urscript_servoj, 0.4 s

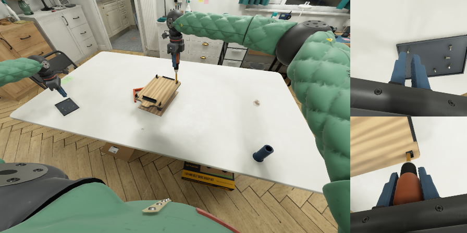R joints 97 4 -95 71 -83 89 -9, 855 198 227, -1 -2 -100, 97 -26 0, 34. L joints 35 89 -47 82 91 -77 -54, 594 892 56, -1 0 -100, -73 -69 0, 11. Torso joints 606. Camera 138 27 601, 63 15 -76, 24 -97 0
servoj([1.6919, 0.0735, -1.6632, 1.2340, -1.4427, 1.5478, -0.1569]) # right
rq_move(176) # right
servoj([0.6023, 1.5619, -0.8281, 1.4283, 1.5950, -1.3405, -0.9507]) # left
rq_move(230) # left
set_torso([0.606])

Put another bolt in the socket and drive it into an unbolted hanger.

servoj([1.6960, 0.0726, -1.6605, 1.2372, -1.4400, 1.5514, -0.1529]) # right
rq_move(255) # right
